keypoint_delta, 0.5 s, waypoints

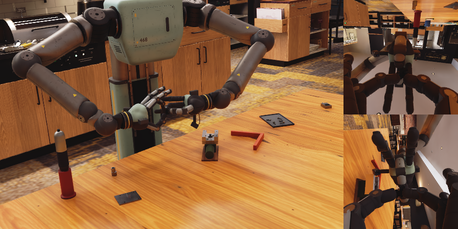R -51 492 1507, 86 2 51, 2 -100 0, 9, tips 0 -16 129, 23 78 145, 0 10 130, -23 78 145. L -47 489 1506, -88 -2 -47, 47 -4 -88, 4, tips 0 13 129, 23 -85 142, 0 -9 130, -23 -84 143. Base. Camera 660, -2 32 95, 100 6 0

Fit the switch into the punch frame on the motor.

R500500500500504500500495500t500499500i500501500m500501500r500500501 L500500500498500504502500496t500495497i500507503m500508496r500505502 B500500500
